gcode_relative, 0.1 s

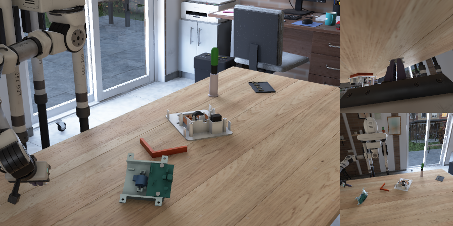R 495 -372 51, -41 57 -72, -79 -61 -3, 5. Base. Camera 1574 -1134 779, -57 73 -37, 79 61 0

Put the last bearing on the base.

G91 G1 X-0.5 Y13.4 Z1.8 A0.9 B-2.9 C4.1 S0.3
